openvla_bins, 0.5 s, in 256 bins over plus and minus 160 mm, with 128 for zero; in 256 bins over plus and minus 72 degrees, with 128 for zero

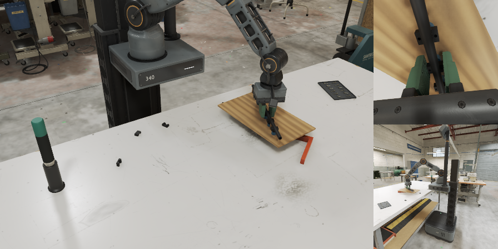R 277 -44 1225, 1 82 57, -100 5 -7, 23. Base. Camera 732, -1 -82 -57

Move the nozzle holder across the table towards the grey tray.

175 98 170 128 113 118 4 128 128 128
